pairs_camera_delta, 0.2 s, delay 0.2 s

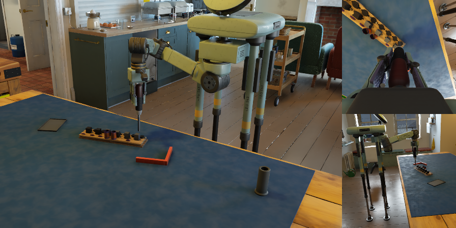R -145 -62 1514, -3 93 37, 90 -14 40, 30. Base. Camera 707, 2 -93 -37

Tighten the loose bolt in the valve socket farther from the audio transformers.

position x=+3 y=+8 z=-1 grip=-30
